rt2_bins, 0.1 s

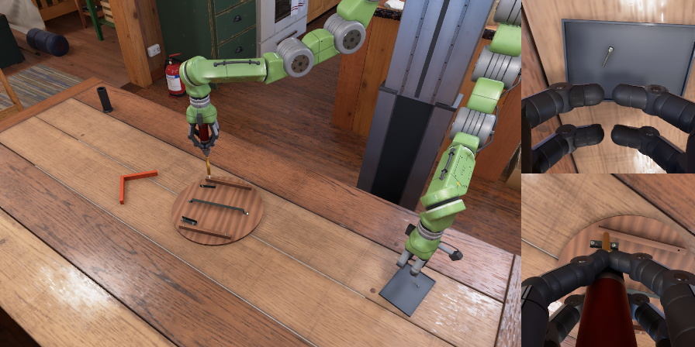R 511 -510 949, 1 1 -100, -56 83 1, 0, tips 19 -5 145, 18 7 145, -18 8 145, -18 -11 146. L 508 210 830, 0 -1 -100, 98 -18 0, 5, tips 19 10 131, 18 -11 131, -18 -10 131, -18 11 131. Base. Camera 1223 194 1710, -61 -41 -68, -56 83 0

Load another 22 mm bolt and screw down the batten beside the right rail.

0 128 128 127 128 128 128 255 128 128 128 128 128 128 128 128 128 128 128 128 128 128 128 128 128 128 244 128 128 128 128 128 128 128 128 128 128 128 128 128 128 128
